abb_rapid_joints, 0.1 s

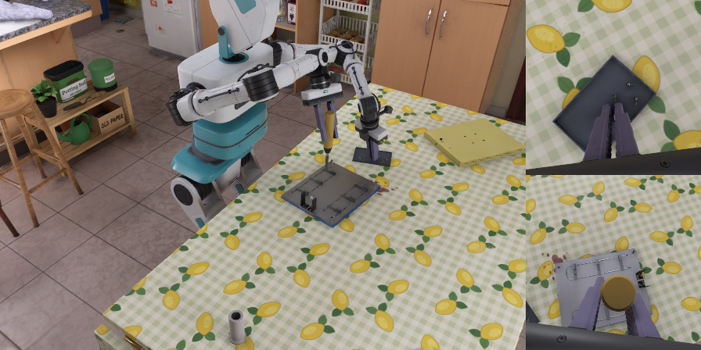R joints 118 -4 -96 92 -84 95 -58, 424 48 250, 37 -20 -91, -48 -88 0, 31. L joints 82 54 -99 100 69 -83 119, 480 339 18, 9 24 -97, 93 -37 0, 6. Torso joints 313. Base. Camera 1045 -1211 1153, -46 65 -61, 82 57 -2
T_ROB_R: MoveAbsJ [117.6,-4.1,-96.1,91.9,-83.9,95.0,-58.0], vmax, fine, tool0;
T_ROB_R: g_MoveTo 31.0;
T_ROB_L: MoveAbsJ [81.5,53.6,-98.7,100.3,68.8,-82.7,119.1], vmax, fine, tool0;
T_ROB_L: g_MoveTo 6.5;
Set_torso [312.9];
Set_base [0.0,0.0,0.0];

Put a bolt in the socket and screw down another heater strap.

T_ROB_R: MoveAbsJ [117.7,-4.1,-96.0,91.9,-83.8,95.1,-58.1], vmax, fine, tool0;
T_ROB_R: g_MoveTo 0.4;
T_ROB_L: MoveAbsJ [81.4,53.6,-98.8,100.3,68.7,-82.6,119.1], vmax, fine, tool0;
T_ROB_L: g_MoveTo 0.4;
Set_base [-0.2,0.0,0.0];
